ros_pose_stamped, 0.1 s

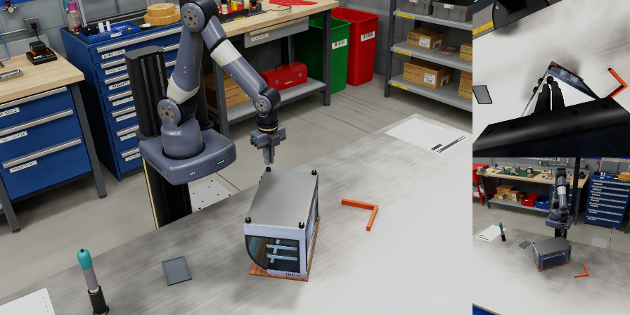R 375 164 238, -5 0 -100, 4 100 0, 6. Base. Camera 1556 -665 1088, -75 44 -50, 55 83 -9
pose: {position: {x: 0.3745, y: 0.1641, z: 0.2379}, orientation: {x: -0.020, y: -1.000, z: 0.000, w: 0.024}}
gripper: {position: 0.0060}
base: {forward: 0.0000, left: 0.0000, turn_left: 0.000}

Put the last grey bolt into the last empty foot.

pose: {position: {x: 0.3746, y: 0.1640, z: 0.2364}, orientation: {x: -0.020, y: -1.000, z: 0.000, w: 0.024}}
gripper: {position: 0.0000}
base: {forward: -0.0002, left: -0.0001, turn_left: 0.000}
